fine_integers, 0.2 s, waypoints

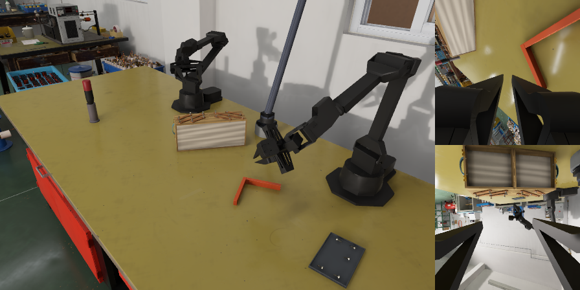R 197 -277 222, 35 88 -32, -93 37 -2, 66. L 353 250 131, 19 -70 -69, 15 71 -69, 11. Camera 1002 781 664, -58 -64 -50, -74 67 1
19713,-27722,22157,-11274,16293,7799,6597,35324,24971,13050,986,26858,-11088,1123

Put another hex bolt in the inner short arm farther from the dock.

19707,-27721,22154,-11270,16294,7806,6598,36248,29211,12142,-1813,27674,-10616,1123
